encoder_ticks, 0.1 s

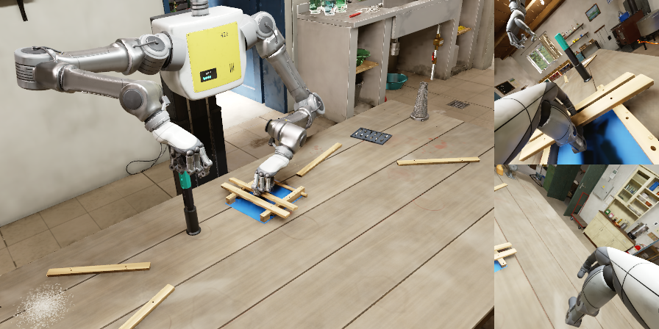R joints 51 97 -55 124 81 -44 24, 577 -403 302, 0 0 -100, 91 42 0, 26, tips 15 22 122, 17 80 124, 7 47 80, -10 43 72. L joints 21 23 -55 114 44 -49 -14, 452 -86 28, 5 -32 -95, -19 93 -32, 9, tips 17 -33 122, 18 -68 123, 7 -49 67, -11 -46 60. Torso joints 752. Base. Camera 1450 -844 876, -71 50 -50, 61 79 -7
2626,3146,1422,3458,2968,1546,2317,26,15,22,122,17,80,124,7,47,80,-10,43,72,2290,2315,1423,3345,2554,1486,1889,9,17,-33,122,18,-68,123,7,-49,67,-11,-46,60,752,0,0,2048

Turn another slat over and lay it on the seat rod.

2625,3146,1422,3458,2967,1546,2317,26,15,22,122,17,80,123,7,47,79,-10,43,72,2291,2316,1424,3349,2554,1483,1891,0,16,-46,118,20,-56,118,7,-49,68,-11,-46,61,752,0,0,2048
